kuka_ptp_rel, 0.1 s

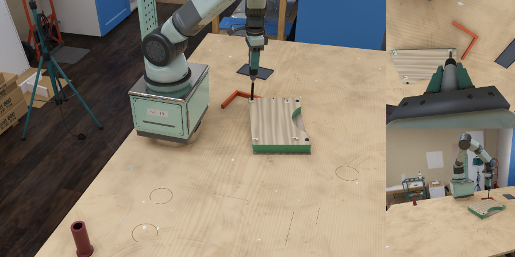R joints 8 44 70 131 -60 49 77, 241 228 972, 0 0 -100, -43 90 0, 32. Camera 557 -1236 1749, -30 76 -58, 94 34 -5

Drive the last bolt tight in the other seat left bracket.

PTP_REL {A1 0.16, A2 0.54, A3 0.16, A4 0.02, A5 -0.63, A6 0.28, A7 0.38}
GRIP(22.9)
